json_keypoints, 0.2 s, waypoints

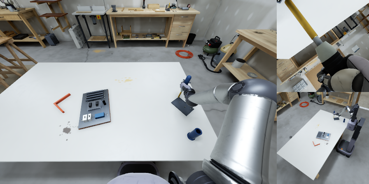R 633 -373 914, 69 -72 -8, 70 69 -17, 0, tips 14 54 99, 17 61 105, 4 32 101, -11 49 102. Base. Head 0 50. Camera 129 -2 1408, 65 0 -76, 0 -100 0
{"arm": {"points": [549.7, -286.4, 923.5, 625.5, -379.6, 915.7, 639.6, -365.8, 912.2], "thumb": [14.0, 54.4, 98.7], "index": [17.4, 60.7, 104.6], "middle": [4.1, 32.1, 101.5], "ring": [-10.6, 48.6, 102.1]}, "base": [0.0, 0.0, 0.000], "head": [-0.001, 0.866]}

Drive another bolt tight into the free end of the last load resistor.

{"arm": {"points": [534.3, -288.7, 923.6, 619.6, -373.2, 914.1, 631.8, -358.0, 909.7], "thumb": [16.2, 69.3, 89.4], "index": [17.3, 55.4, 104.4], "middle": [5.1, 28.5, 99.4], "ring": [-10.7, 49.1, 102.1]}, "base": [0.0, -0.8, 0.000]}
